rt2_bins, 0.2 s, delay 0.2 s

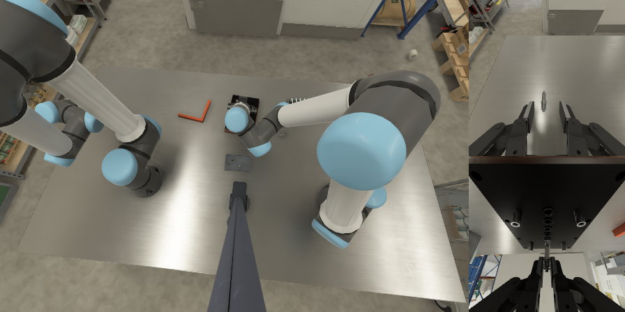R 427 17 108, 72 -6 -70, 9 100 1, 11. L 412 699 66, 71 0 -71, 0 -100 0, 40. Camera -104 6 838, 36 4 -93, 10 -100 0

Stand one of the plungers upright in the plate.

0 129 129 120 127 128 127 254 128 128 128 128 128 128 136
